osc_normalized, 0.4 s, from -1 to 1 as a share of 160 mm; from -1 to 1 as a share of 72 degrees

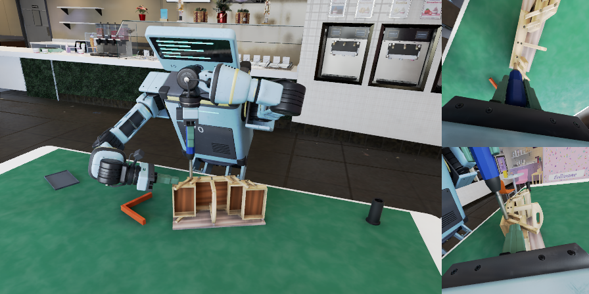R 499 41 908, -49 84 -24, 86 51 1, 0. L 452 79 1038, 1 1 -100, 91 42 1, 29. Base. Camera 1278 437 1386, -89 -27 -38, -31 95 3

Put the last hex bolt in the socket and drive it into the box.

[0.000, 0.000, 0.000, 0.000, 0.000, 0.000, 1.00, 0.000, 0.000, 0.000, 0.000, 0.000, 0.000, 0.99, 0.000, 0.000, 0.000]
